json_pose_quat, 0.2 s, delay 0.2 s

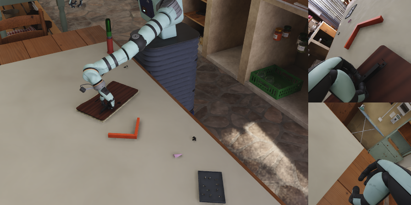R 472 -286 279, -1 0 -100, 100 0 -1, 7, tips 15 25 91, 15 54 92, 5 36 62. L 581 465 14, 1 -8 -100, 57 -82 7, 0, tips 14 -29 90, 16 -45 91, 6 -37 57. Base. Camera 993 1711 1003, -39 -71 -59, -88 48 0
{"right": {"position": [0.472, -0.286, 0.279], "rotation": [0.001, -0.706, -0.709, 0.003], "gripper": 0.007, "thumb": [0.015, 0.025, 0.091], "index": [0.015, 0.054, 0.092], "middle": [0.005, 0.036, 0.062]}, "left": {"position": [0.581, 0.465, 0.014], "rotation": [0.039, 0.953, 0.300, -0.009], "gripper": 0.000, "thumb": [0.014, -0.029, 0.090], "index": [0.016, -0.045, 0.091], "middle": [0.006, -0.037, 0.057]}, "base": [0.000, 0.000, 0.000]}

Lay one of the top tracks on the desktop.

{"right": {"index": [0.015, 0.053, 0.092]}, "left": {"gripper": 0.013, "thumb": [0.014, -0.021, 0.090], "index": [0.014, -0.057, 0.092], "middle": [0.006, -0.036, 0.062]}}
